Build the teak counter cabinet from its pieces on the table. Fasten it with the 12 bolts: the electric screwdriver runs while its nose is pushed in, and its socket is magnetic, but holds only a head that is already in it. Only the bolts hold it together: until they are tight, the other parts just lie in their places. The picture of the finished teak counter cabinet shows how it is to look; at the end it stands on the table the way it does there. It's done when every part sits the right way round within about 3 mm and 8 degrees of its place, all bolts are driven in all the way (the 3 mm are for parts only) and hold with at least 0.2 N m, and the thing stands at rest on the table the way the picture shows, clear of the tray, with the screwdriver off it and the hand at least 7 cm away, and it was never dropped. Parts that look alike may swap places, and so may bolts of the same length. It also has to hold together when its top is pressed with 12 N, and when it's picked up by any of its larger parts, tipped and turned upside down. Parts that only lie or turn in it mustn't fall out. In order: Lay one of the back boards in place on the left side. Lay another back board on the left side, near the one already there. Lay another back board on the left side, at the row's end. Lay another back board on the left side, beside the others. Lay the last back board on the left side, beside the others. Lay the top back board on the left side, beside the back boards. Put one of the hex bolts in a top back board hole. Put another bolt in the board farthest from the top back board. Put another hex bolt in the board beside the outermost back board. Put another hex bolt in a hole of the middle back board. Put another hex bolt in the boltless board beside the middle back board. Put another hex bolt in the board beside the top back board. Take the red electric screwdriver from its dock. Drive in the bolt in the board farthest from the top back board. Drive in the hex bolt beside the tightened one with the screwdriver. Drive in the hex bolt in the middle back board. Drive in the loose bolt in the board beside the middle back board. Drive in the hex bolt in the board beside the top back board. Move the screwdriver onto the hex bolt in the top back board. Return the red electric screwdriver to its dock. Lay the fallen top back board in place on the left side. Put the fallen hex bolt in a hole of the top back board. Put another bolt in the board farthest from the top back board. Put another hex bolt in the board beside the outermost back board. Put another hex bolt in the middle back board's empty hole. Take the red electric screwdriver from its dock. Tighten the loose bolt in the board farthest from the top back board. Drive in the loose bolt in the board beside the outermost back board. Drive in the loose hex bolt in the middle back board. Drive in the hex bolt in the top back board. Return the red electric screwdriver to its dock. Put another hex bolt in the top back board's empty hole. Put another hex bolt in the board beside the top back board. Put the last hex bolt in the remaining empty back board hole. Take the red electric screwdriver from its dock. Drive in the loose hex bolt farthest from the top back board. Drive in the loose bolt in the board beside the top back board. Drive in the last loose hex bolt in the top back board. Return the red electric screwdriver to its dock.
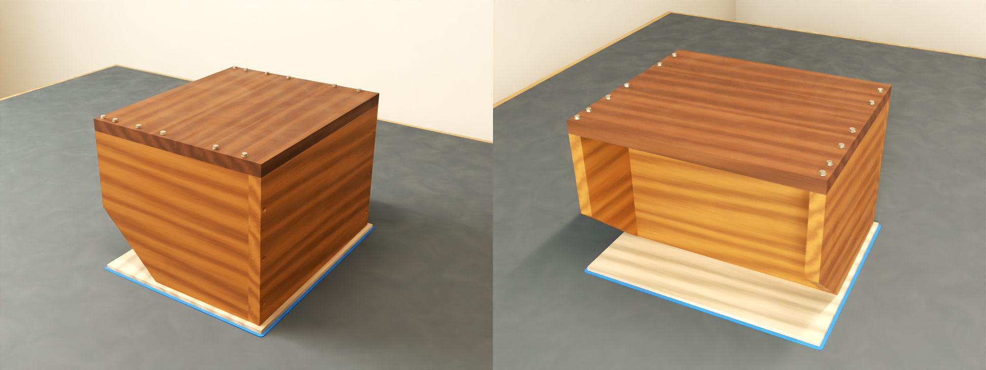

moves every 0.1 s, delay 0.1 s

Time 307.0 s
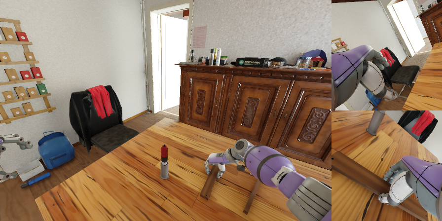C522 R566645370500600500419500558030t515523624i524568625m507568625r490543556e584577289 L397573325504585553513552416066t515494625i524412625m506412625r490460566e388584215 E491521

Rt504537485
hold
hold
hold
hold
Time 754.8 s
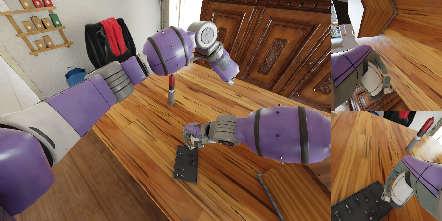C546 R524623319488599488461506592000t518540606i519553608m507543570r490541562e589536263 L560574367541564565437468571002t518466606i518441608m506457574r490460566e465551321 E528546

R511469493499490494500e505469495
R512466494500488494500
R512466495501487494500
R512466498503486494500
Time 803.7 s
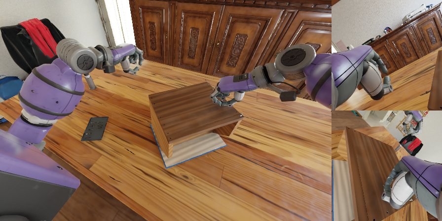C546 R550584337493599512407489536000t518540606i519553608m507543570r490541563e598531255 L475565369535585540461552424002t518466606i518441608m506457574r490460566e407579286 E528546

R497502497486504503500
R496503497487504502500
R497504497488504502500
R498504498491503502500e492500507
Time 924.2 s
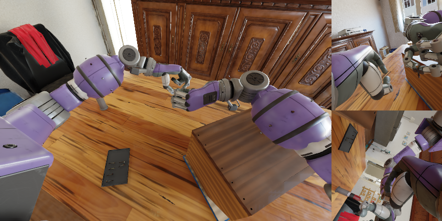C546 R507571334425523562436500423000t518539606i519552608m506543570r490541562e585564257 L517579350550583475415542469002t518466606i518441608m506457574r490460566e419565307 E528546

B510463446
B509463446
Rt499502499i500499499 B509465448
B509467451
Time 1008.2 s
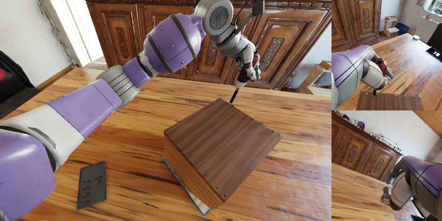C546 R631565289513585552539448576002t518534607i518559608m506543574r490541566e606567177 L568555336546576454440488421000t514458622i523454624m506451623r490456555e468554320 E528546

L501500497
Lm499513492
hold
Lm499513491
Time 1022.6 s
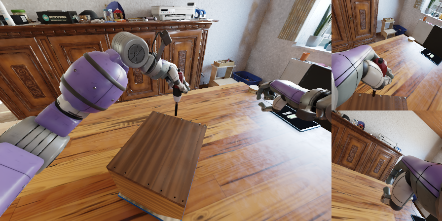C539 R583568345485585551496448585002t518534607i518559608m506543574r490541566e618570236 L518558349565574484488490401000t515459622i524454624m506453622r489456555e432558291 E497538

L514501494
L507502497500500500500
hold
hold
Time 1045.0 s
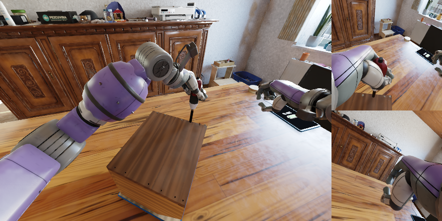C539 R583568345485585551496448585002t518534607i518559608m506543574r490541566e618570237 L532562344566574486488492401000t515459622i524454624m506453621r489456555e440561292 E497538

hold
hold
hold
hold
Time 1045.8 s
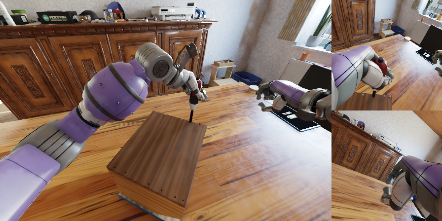C539 R583568345485585551496448585002t518534607i518559608m506543574r490541566e618570237 L532562344566574486488492401000t515459622i524454624m506453621r489456555e440561292 E497538

hold
hold
hold
L500506500
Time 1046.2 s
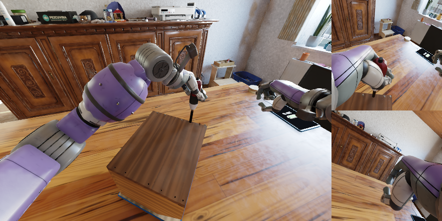C539 R583568345485585551496448585002t518534607i518559608m506543574r490541566e618570237 L532562344566574486488492401000t515459622i524454624m506453621r489456555e440561292 E497538

hold
hold
hold
hold
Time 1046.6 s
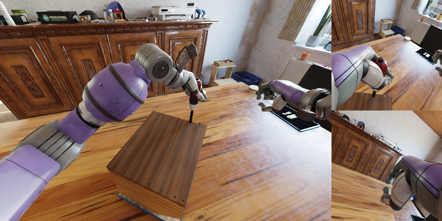C539 R583568345485585551496448585002t518534607i518559608m506543574r490541566e618570237 L532563344566574486488492401000t515459622i524454624m506453621r489456555e440562292 E497538

L500506501
hold
L501506500
hold
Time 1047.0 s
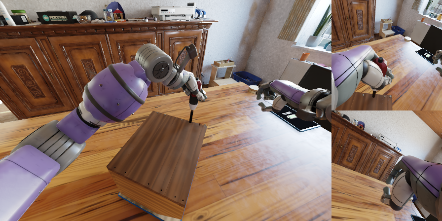C539 R583568345485585551496448585002t518534607i518559608m506543574r490541566e618570237 L532563344566574486488492401000t515459622i524454624m506453621r490456555e440562292 E497538

hold
L500506500
Li494514493
hold
hold
Li493516492m498514489
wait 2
Li493518491
hold
L501505500
L501503500
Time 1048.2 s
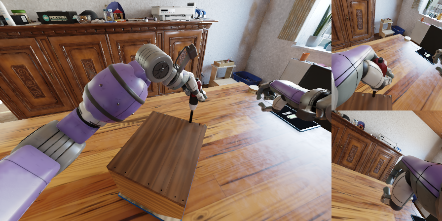C539 R583568345485585551496448585002t518534607i518559608m506543574r490541566e618570237 L532563344566574486488492401000t515459622i524452625m506454621r489457555e440562292 E497538

L501498500
L502494499
L507492497
L513488494501500499500
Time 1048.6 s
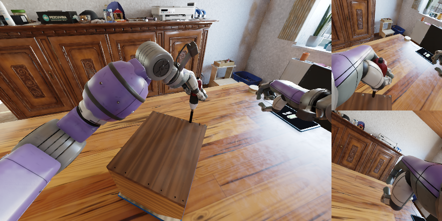C539 R583568345485585551496448585002t518534607i518559608m506543574r490541566e618570237 L532562344566574485488491401000t515459622i523453625m506453621r489457555e440561292 E497538

L517489491
L516496491501500499500
L512499494
L506501497500500499500
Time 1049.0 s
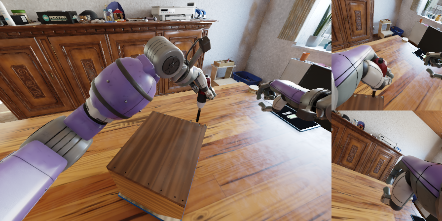C539 R583568345485585551496448585002t518534607i518559608m506543574r490541566e618570237 L538558341567573486488492401000t515459622i523453625m506453621r489457555e444560293 E497538

hold
hold
hold
hold
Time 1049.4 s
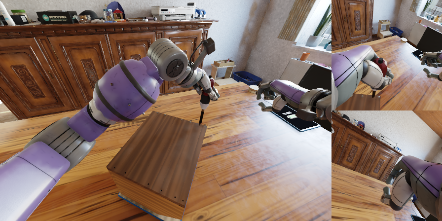C539 R583568345485585551496448585002t518534607i518559608m506543574r490541566e618570237 L540559340568572486488492401000t514459622i523453625m506454621r489457555e445560293 E497538

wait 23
Lm498513489
hold
L500500500
L500501500m498513490e498498501
L500502500
L499503500t500473487
L500505500
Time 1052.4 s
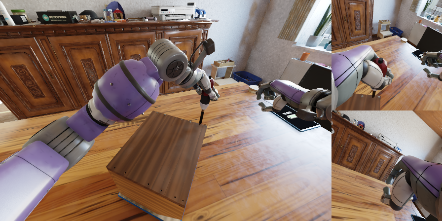C539 R583568345485585551496448585002t518534607i518559608m506543574r490541566e618570237 L540559340568572486488492401000t515459622i523453625m506453621r489457555e445560293 E497538

L500507500
L500508500
L500508500
hold
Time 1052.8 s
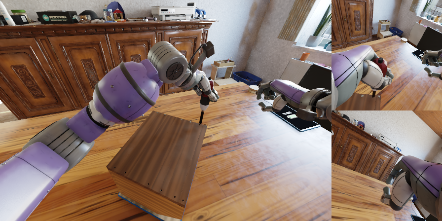C539 R583568345485585551496448585002t518534607i518559608m506543574r490541566e618570237 L540560340568572487488493401000t515459622i523453625m506454621r489457555e445561293 E497538

L500507501
hold
L501507501
hold
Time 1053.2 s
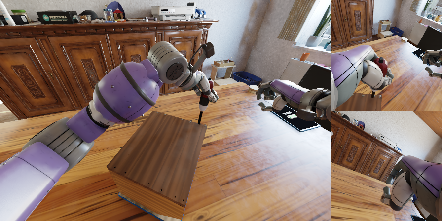C539 R583568345485585551496448585002t518534607i518559608m506543574r490541566e618570237 L540560340567573487488493401000t515460622i523453625m506454621r489457554e445561293 E497538

hold
hold
hold
L502508500
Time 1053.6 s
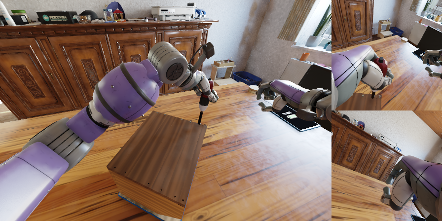C539 R583568345485585551496448585002t518534607i518559608m506543574r490541566e618570237 L540560340567573487488493401000t515460622i523453625m506454621r490457554e445561293 E497538

hold
L500508500
hold
hold
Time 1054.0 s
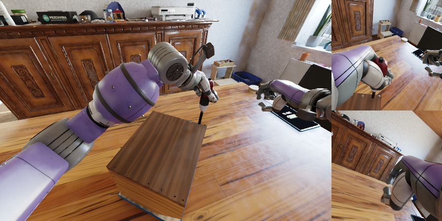C539 R583568345485585551496448585002t518534607i518559608m506543574r490541566e618570237 L540561340567573487488493401000t515460622i523453625m506454621r490457554e445561294 E497538

hold
hold
L500509500
hold
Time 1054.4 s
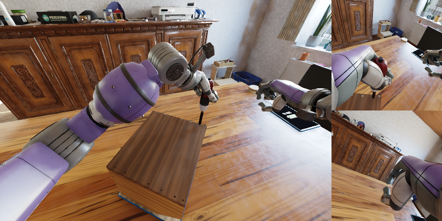C539 R583568345485585551496448585002t518534607i518559608m506543574r490541566e618570237 L540561340567573487488493401000t515460622i523453625m506454621r489457554e445561293 E497538

hold
hold
L500507500
L500507500
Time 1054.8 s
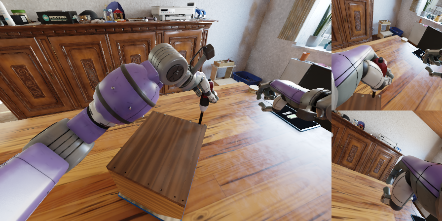C539 R583568345485585551496448585002t518534607i518559608m506543574r490541566e618570237 L540561340567573487488493401000t515460622i523453624m506454621r489457554e445561293 E497538

hold
hold
L500507500
hold
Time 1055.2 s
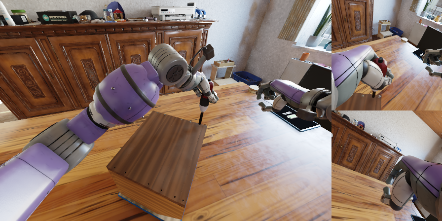C539 R583568345485585551496448585002t518534607i518559608m506543574r490541566e618570237 L540561340567573487488493401000t515460622i523453624m506454621r489457554e445561293 E497538

hold
L501507501
hold
L500507500
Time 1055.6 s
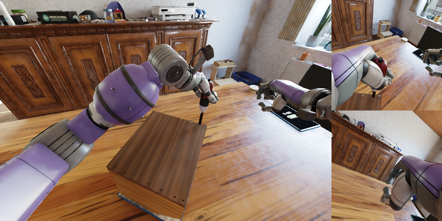C539 R583568345485585551496448585002t518534607i518559608m506543574r490541566e618570237 L540562340567573487488493401000t515460622i523453624m506454621r489457554e445561293 E497538

L500507500
hold
hold
L500507500
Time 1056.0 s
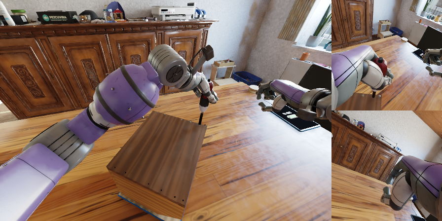C539 R583568345485585551496448585002t518534607i518559608m506543574r490541566e618570237 L540562340567573487488493401000t515460622i523453624m506454621r489457554e445562293 E497538

hold
hold
L501507500
hold
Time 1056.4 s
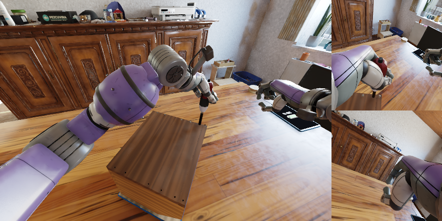C539 R583568345485585551496448585002t518534607i518559608m506543574r490541566e618570237 L540562340567573487488493401000t515460622i523453624m506454621r489457554e444562293 E497538

L500507500
L500508500
hold
hold
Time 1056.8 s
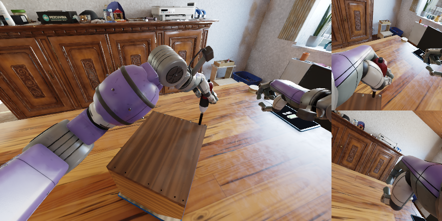C539 R583568345485585551496448585002t518534607i518559608m506543574r490541566e618570237 L540562340567573487488493401000t515460622i523453624m506454621r489457554e444562293 E497538

hold
hold
hold
L500508500t499472487
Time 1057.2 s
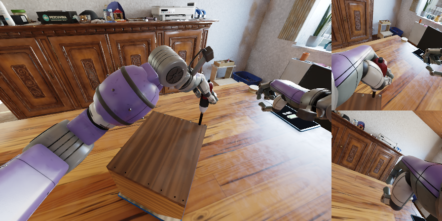C539 R583568345485585551496448585002t518534607i518559608m506543574r490541566e618570237 L540562340567573487488493401000t515460622i523453624m506454621r489457554e444562293 E497538

hold
hold
L501508501
hold
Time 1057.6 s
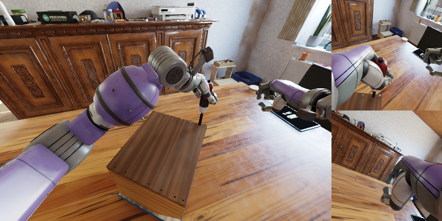C539 R583568345485585551496448585002t518534607i518559608m506543574r490541566e618570237 L540562340567573487488494401000t515460622i523453624m506454621r489457554e444562293 E497538

Lm498512491
hold
hold
hold
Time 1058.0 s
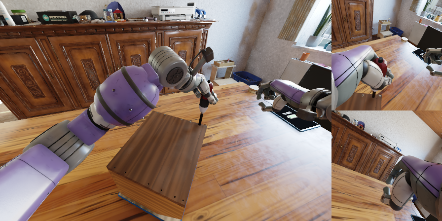C539 R583568345485585551496448585002t518534607i518559608m506543574r490541566e618570237 L540563340567573487488493401000t515460623i523453624m506454621r489457554e445562293 E497538

Lm498511491
hold
hold
hold
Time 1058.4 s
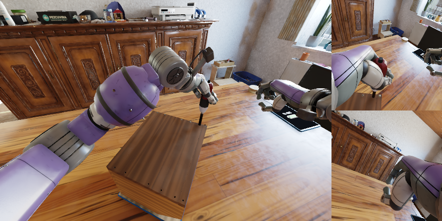C539 R583568345485585551496448585002t518534607i518559608m506543574r490541566e618570237 L540563340567573487488493401000t515460623i523453624m506454621r489457554e445562293 E497538

hold
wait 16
L500505500
L500503500
L501499500
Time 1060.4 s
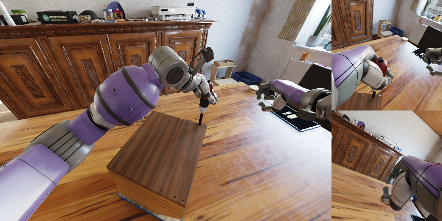C539 R583568345485585551496448585002t518534607i518559608m506543574r490541566e618570237 L540562340567573487488493401000t515460623i523453624m506454621r489457554e445562293 E497538

L502495499
L505492498
L509489496
L511489494t504469484m499508495
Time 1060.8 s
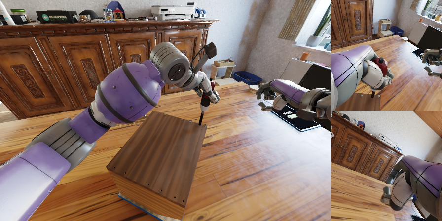C539 R583568345485585551496448585002t518534607i518559608m506543574r490541566e618570236 L541560340567573486488492401000t514460623i523453624m506454621r489457555e446561293 E497538

L509497496t502471486i495516492m498511492
L505499498m499512491
L502500499m499513490
L500500500
